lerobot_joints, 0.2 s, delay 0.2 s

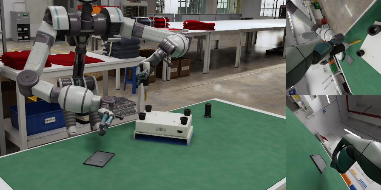R joints 67 32 -77 91 -31 -88 79, 820 -192 85, 53 -55 -65, 73 -9 68, 0, tips 24 50 133, 28 66 135, 9 54 85. L joints 89 56 -73 109 113 -43 -123, 715 93 309, 72 -48 -50, 65 73 21, 0, tips 85 -118 98, 31 -51 99, 7 -52 90. Torso joints 500. Base. Camera 2296 -789 715, -84 47 -26, 48 88 3
{"right_j1.pos": 66.5, "right_j2.pos": 31.6, "right_j3.pos": -77.4, "right_j4.pos": 91.4, "right_j5.pos": -31.1, "right_j6.pos": -88.0, "right_j7.pos": 79.4, "right_grip.pos": 0, "right_thumb_x.pos": 24.0, "right_thumb_y.pos": 50.0, "right_thumb_z.pos": 132.6, "right_index_x.pos": 27.7, "right_index_y.pos": 66.1, "right_index_z.pos": 134.7, "right_middle_x.pos": 8.9, "right_middle_y.pos": 54.4, "right_middle_z.pos": 84.7, "left_j1.pos": 88.7, "left_j2.pos": 56.4, "left_j3.pos": -72.8, "left_j4.pos": 108.8, "left_j5.pos": 113.1, "left_j6.pos": -43.5, "left_j7.pos": -122.8, "left_grip.pos": 0, "left_thumb_x.pos": 84.9, "left_thumb_y.pos": -117.7, "left_thumb_z.pos": 97.5, "left_index_x.pos": 31.0, "left_index_y.pos": -50.8, "left_index_z.pos": 99.4, "left_middle_x.pos": 7.0, "left_middle_y.pos": -51.7, "left_middle_z.pos": 90.0, "t1.pos": 500.2, "forward.pos": 0.0, "left.pos": 0.0, "turn_left.pos": 0.0}

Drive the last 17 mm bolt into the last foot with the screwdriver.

{"right_j1.pos": 67.9, "right_j2.pos": 36.4, "right_j3.pos": -84.6, "right_j4.pos": 96.8, "right_j5.pos": -39.3, "right_j6.pos": -80.8, "right_j7.pos": 74.1, "right_grip.pos": 0, "right_thumb_x.pos": 24.1, "right_thumb_y.pos": 50.1, "right_thumb_z.pos": 132.1, "right_index_x.pos": 27.7, "right_index_y.pos": 65.2, "right_index_z.pos": 134.3, "right_middle_x.pos": 8.9, "right_middle_y.pos": 54.4, "right_middle_z.pos": 84.6, "left_j1.pos": 97.4, "left_j2.pos": 45.0, "left_j3.pos": -82.4, "left_j4.pos": 102.8, "left_j5.pos": 91.2, "left_j6.pos": -38.1, "left_j7.pos": -88.6, "left_grip.pos": 0, "left_thumb_x.pos": 82.9, "left_thumb_y.pos": -118.3, "left_thumb_z.pos": 98.4, "left_index_x.pos": 31.5, "left_index_y.pos": -51.1, "left_index_z.pos": 93.1, "left_middle_x.pos": 7.6, "left_middle_y.pos": -53.0, "left_middle_z.pos": 83.5, "t1.pos": 500.2, "forward.pos": 0.1, "left.pos": -0.1, "turn_left.pos": 0.0}
